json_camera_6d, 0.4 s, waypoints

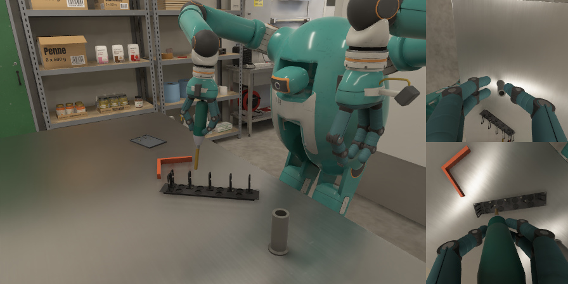R -40 -43 902, -9 93 36, 95 19 -24, 26, tips 0 -22 145, 12 22 146, -12 20 146. L 239 22 538, 2 93 36, -85 20 -48, 22, tips 0 20 145, 12 -19 147, -12 -18 146. Base. Camera 1259, -2 -93 -36
{"right": {"position": [-0.040, -0.043, 0.902], "rotation": [0.294, -0.321, 0.900, 0.952, 0.188, -0.243], "gripper": 0.026, "thumb": [0.000, -0.022, 0.145], "index": [0.012, 0.022, 0.146], "middle": [-0.012, 0.020, 0.146]}, "left": {"position": [0.239, 0.022, 0.538], "rotation": [0.522, 0.299, -0.799, -0.853, 0.201, -0.482], "gripper": 0.022, "thumb": [0.000, 0.020, 0.145], "index": [0.012, -0.019, 0.147], "middle": [-0.012, -0.018, 0.146]}, "base": [0.000, 0.000, 0.000]}

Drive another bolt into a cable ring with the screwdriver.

{"right": {"position": [-0.078, -0.092, 0.910], "rotation": [0.131, -0.346, 0.929, 0.991, 0.032, -0.128], "gripper": 0.011, "thumb": [0.000, 0.004, 0.133], "index": [0.012, -0.001, 0.137], "middle": [-0.012, 0.000, 0.139]}, "left": {"position": [0.240, 0.022, 0.537], "rotation": [0.522, 0.298, -0.799, -0.853, 0.201, -0.482], "gripper": 0.022, "thumb": [0.000, 0.019, 0.145], "index": [0.012, -0.019, 0.147], "middle": [-0.012, -0.019, 0.146]}, "base": [0.000, 0.000, 0.000]}
